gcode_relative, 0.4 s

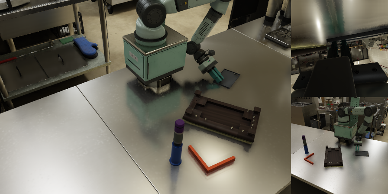R 234 256 21, 81 22 -54, -26 97 0, 11. Camera 972 -709 882, -63 42 -65, 56 83 0

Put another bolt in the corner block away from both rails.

G91 G1 X-0.1 Y-0.2 Z-1.2 A0.0 B0.0 C0.0 S0.3
